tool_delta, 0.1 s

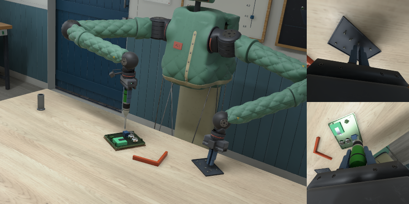R -73 686 1843, 0 100 0, -41 0 91, 37. L 353 871 1586, -14 98 -16, 77 0 -64, 7. Base. Camera 898, 3 35 94, 100 -9 0

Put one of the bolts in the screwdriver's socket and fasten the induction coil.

R502500513500500500490 L500500500500500500501 B500500500
